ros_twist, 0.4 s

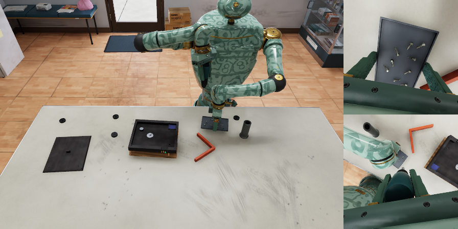R 423 -154 333, 19 16 -97, 64 -77 0, 37. L 438 -74 37, 0 1 -100, 98 -18 0, 96. Base. Camera 1410 -311 991, -74 0 -68, 0 100 0

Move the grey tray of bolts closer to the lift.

right_twist: {linear: {x: 0.000, y: 0.000, z: 0.000}, angular: {x: 0.00, y: 0.00, z: 0.00}}
right_gripper: {position: 0.000}
left_twist: {linear: {x: -0.002, y: 0.000, z: -0.036}, angular: {x: 0.00, y: 0.00, z: 0.00}}
left_gripper: {position: 0.086}
cmd_vel: {linear: {x: 0.000, y: 0.000}, angular: {z: 0.000}}
